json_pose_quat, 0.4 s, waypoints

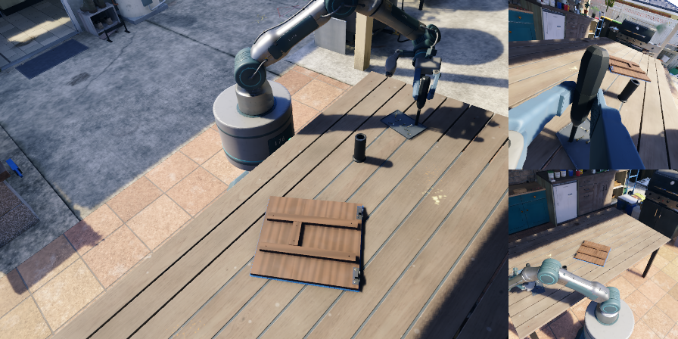R 587 282 915, 41 -84 -36, -90 -44 0, 29. Base. Camera 1053 -800 1770, -57 40 -72, 69 71 -15
{"arm": {"position": [0.587, 0.282, 0.915], "rotation": [0.300, 0.701, -0.434, 0.480], "gripper": 0.029}, "base": [0.000, 0.000, 0.000]}

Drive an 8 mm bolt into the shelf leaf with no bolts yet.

{"arm": {"position": [0.595, 0.281, 0.916], "rotation": [0.299, 0.700, -0.435, 0.481], "gripper": 0.000}}
